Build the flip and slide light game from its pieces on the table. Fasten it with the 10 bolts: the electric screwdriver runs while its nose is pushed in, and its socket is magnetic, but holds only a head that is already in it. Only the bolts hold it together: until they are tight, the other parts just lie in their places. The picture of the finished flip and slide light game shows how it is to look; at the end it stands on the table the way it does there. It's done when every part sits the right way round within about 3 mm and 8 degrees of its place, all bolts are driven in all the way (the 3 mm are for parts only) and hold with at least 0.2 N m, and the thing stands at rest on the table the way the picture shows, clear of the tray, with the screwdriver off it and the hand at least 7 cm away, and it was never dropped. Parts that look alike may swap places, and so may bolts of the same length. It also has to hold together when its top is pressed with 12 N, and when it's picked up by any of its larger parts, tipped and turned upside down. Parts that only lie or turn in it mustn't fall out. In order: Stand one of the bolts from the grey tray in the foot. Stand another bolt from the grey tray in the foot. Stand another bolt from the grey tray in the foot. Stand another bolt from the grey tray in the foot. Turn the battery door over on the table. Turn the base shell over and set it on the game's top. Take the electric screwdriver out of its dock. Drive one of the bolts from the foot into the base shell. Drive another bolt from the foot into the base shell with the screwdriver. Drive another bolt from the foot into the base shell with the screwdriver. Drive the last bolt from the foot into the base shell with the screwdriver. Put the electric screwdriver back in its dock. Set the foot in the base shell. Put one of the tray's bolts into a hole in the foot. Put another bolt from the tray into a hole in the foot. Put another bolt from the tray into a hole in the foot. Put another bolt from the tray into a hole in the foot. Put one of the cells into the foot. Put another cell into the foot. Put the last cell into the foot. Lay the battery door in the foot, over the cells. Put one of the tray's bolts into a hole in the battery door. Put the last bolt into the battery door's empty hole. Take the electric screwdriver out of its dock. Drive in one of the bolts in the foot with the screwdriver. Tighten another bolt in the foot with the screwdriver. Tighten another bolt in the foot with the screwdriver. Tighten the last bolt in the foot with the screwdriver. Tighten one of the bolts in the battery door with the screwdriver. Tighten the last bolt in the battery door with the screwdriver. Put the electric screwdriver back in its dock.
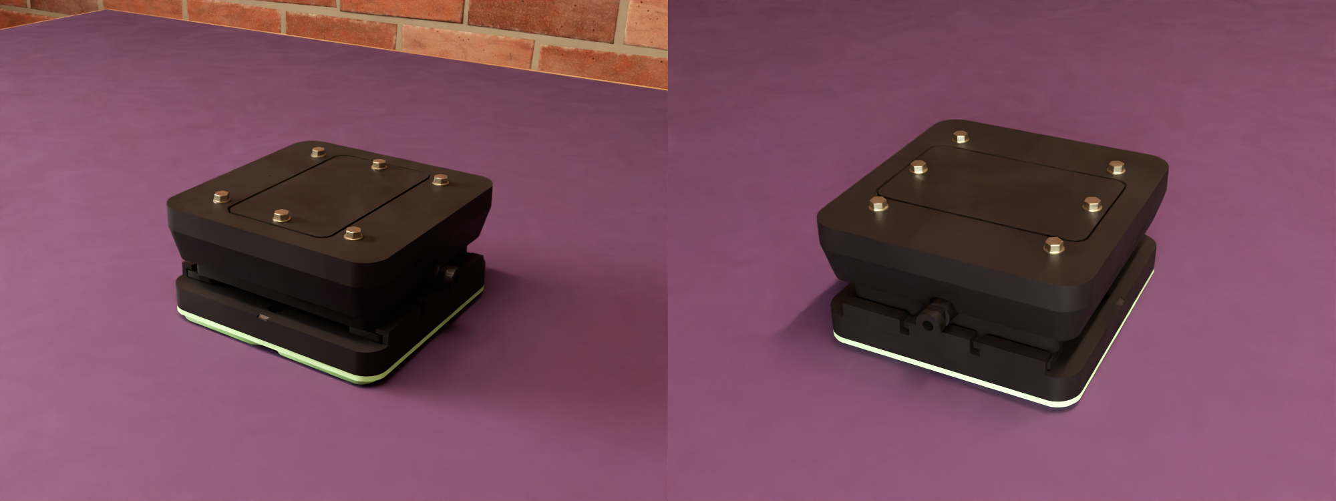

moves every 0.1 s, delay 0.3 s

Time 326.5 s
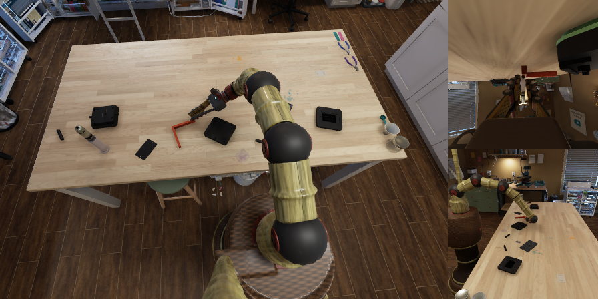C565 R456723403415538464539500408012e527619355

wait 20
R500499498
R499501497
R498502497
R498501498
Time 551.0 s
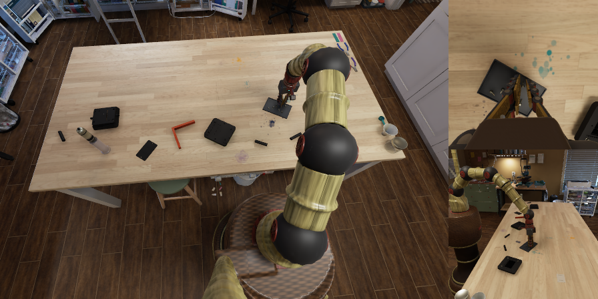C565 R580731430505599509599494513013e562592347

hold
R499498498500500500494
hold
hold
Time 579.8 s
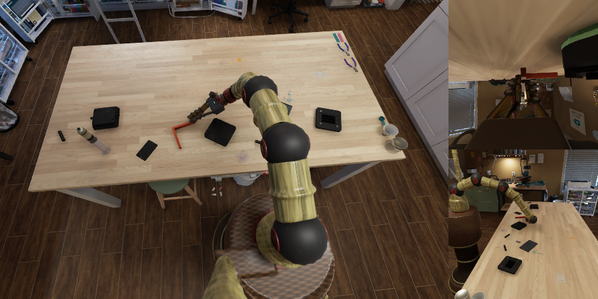C565 R455725401415538464539500408008e527620354

R553486503503499492500
R554491502503499491500
R554494501504499490500
R555496500504499490500
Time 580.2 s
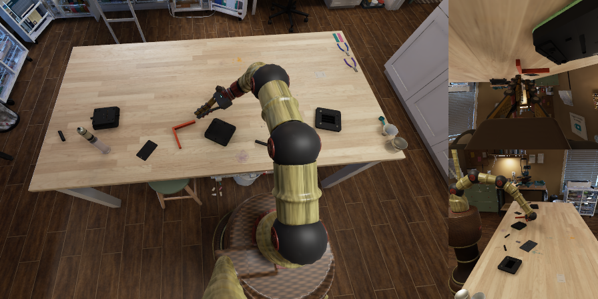C565 R470717402418546466538500408008e536607353

R554496501504499491500
R554497502503499491500
R554497503503499490500
R554498503504500490500
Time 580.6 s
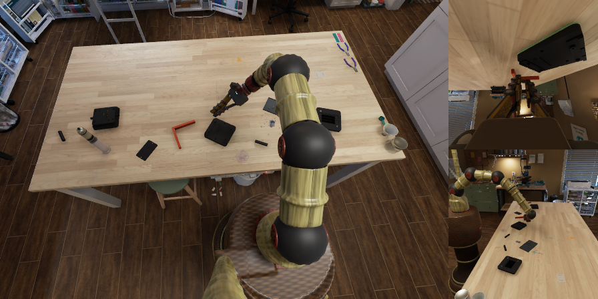C565 R492715403425558468539500408008e545598351

R554497503504500490500
R555496502504499490500
R555495502504499490500
R555495502504499490500
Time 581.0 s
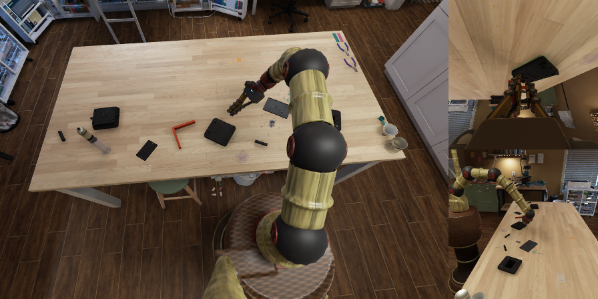C565 R513715404433569472538500408008e554592348

R555496501504500490500
R554498502504500490500
R554498502503500490500
R554497502503499490500
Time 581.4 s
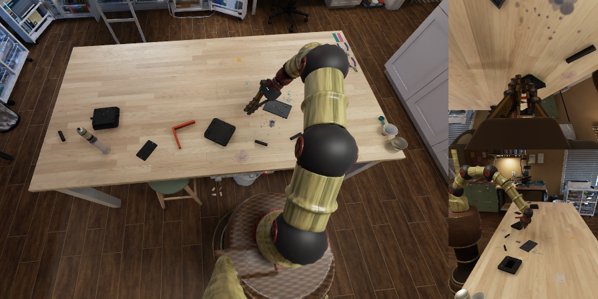C565 R535714405443578475539499408008e562587345

R553497502504499490500
R552498502504499490500
R552498502504500490500
R552498502504500490500
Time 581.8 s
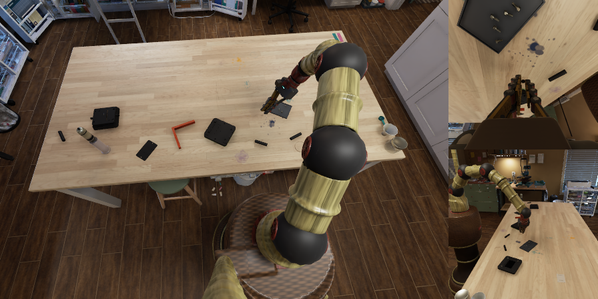C565 R557713406453586479539499408008e570585342

R552498502504500490500
R553498503504500490500
R553498504504500490500
R554498504504500490500
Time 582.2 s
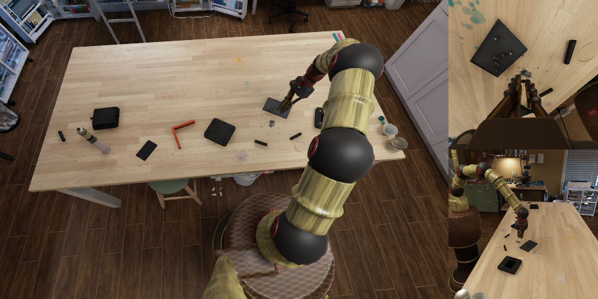C565 R576713407463591483539499408008e575584340

R554498503504499490500
R554498501504499490500
R555498501504500490500
R555498501504500490500
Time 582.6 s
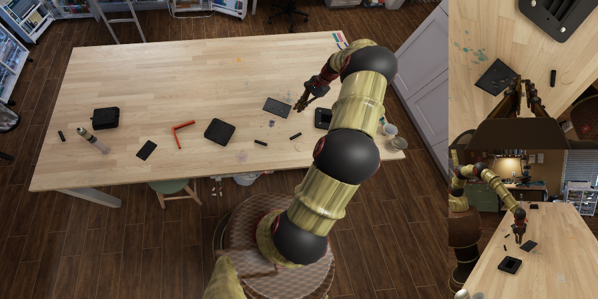C565 R600713408476596489538499408008e583584337

R553499502504500490500
R551501502504500489500
R550503502504500489500
R550505502504500490500
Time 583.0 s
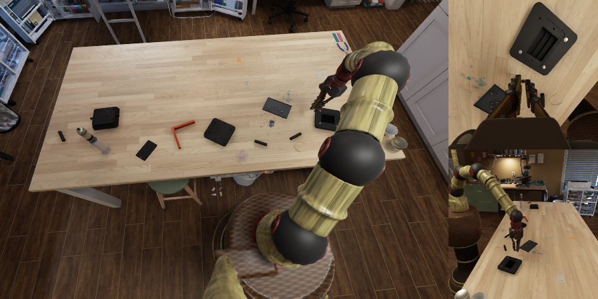C565 R622713409488599494539499408008e590586335

R546510502504500491500
R538515501503500492500
R523512501502500495500
R509507501
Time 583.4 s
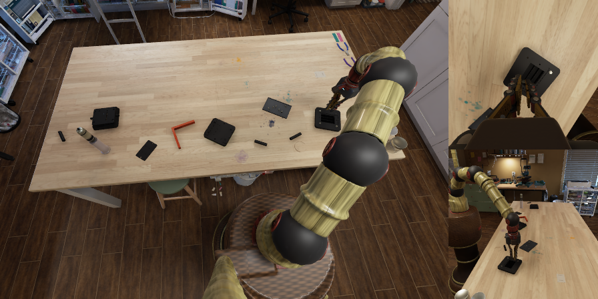C565 R643716410501600499538498408008e596591334

R501503500
R499502499
R499501499
R499501499
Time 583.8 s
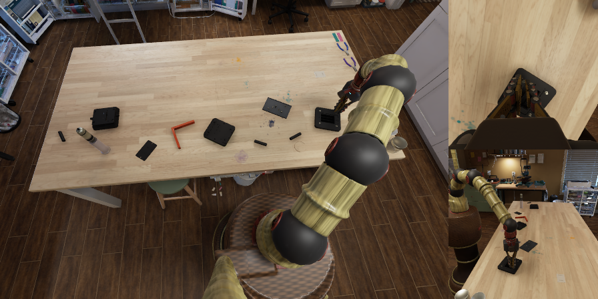C565 R651721410506600501538498408008e598595335

hold
hold
R499498499
hold
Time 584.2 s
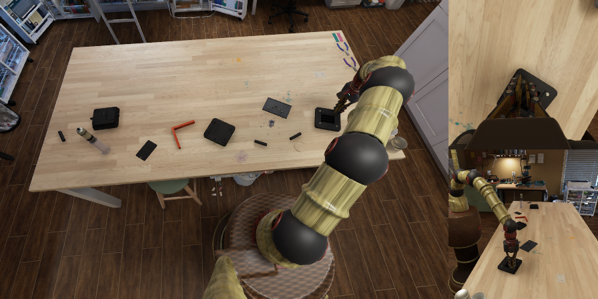C565 R651722411507600501538498408008e598596335

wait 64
R499499499
R498501499
R497502499
R497502499
R498501499
R499501499
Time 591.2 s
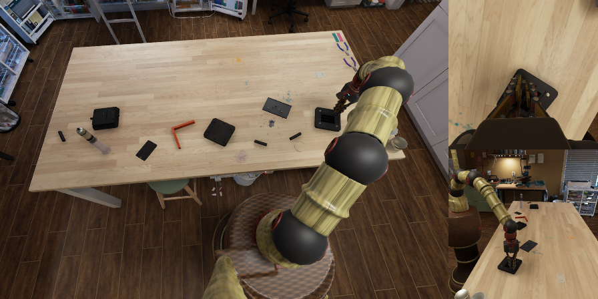C565 R651723411507600501538498408008e598596335

R500501500
R500501500
R500500499
R499500498
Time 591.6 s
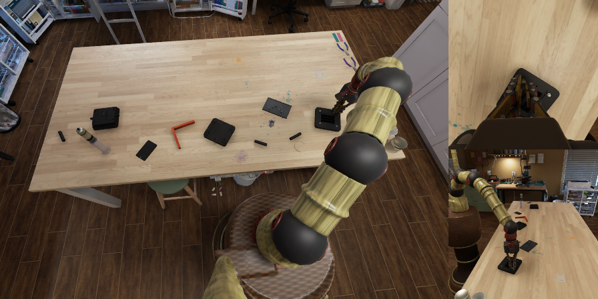C565 R651724411507600501538498408008e598597336

R499500498
R499500499
R499500499
hold
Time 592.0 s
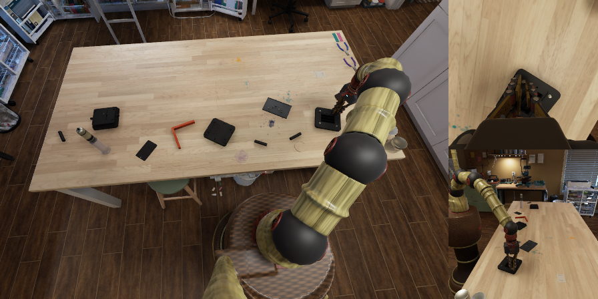C565 R651725411507600501538498408008e598598336

R499499499
hold
hold
R499498499500500500505
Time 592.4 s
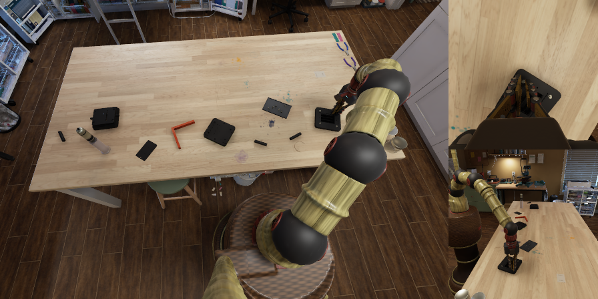C565 R651726411507600501538498408008e598598336

hold
hold
hold
hold
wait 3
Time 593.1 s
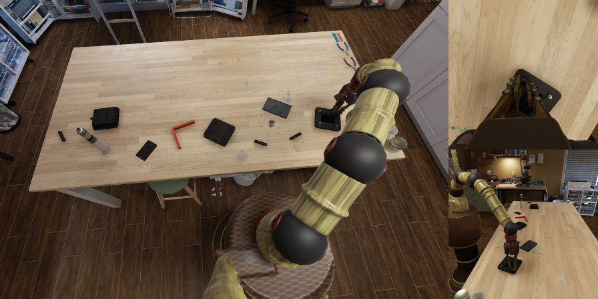C565 R651726411507600501538498408013e598599336

hold
hold
hold
hold
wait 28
